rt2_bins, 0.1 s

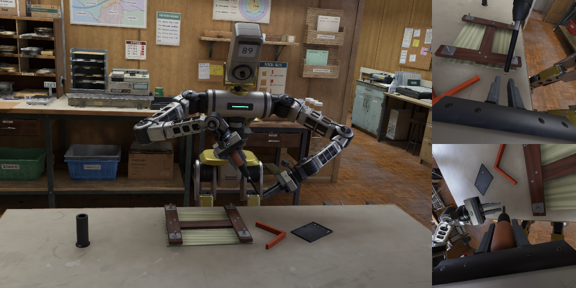R 365 -35 994, 1 57 -82, 0 -82 -57, 34. L 371 84 866, -4 -81 -59, -100 5 -1, 16. Base. Camera 1874 -374 1515, -95 15 -28, 14 99 6

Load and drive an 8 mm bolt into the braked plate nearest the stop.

0 136 127 128 120 128 128 198 138 139 125 140 121 118 212 128 128 128
